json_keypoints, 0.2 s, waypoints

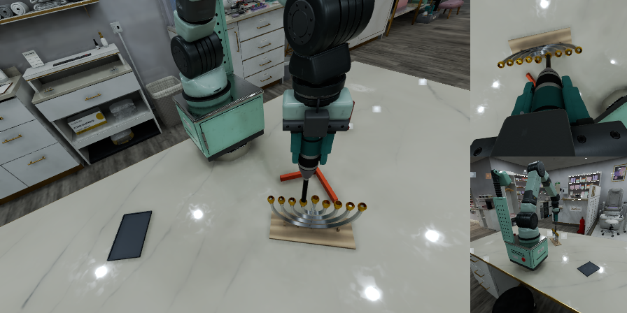R 440 -20 1041, 0 0 -100, -68 -73 0, 37. Camera 637 -253 1330, -67 29 -68, 51 84 -15
{"arm": {"points": [439.4, -20.3, 1161.1, 459.4, 0.8, 1041.2, 420.1, -41.1, 1041.0]}}

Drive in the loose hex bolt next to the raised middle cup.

{"arm": {"points": [439.2, -20.4, 1158.6, 452.9, -5.5, 1038.6, 424.9, -35.3, 1038.6]}}
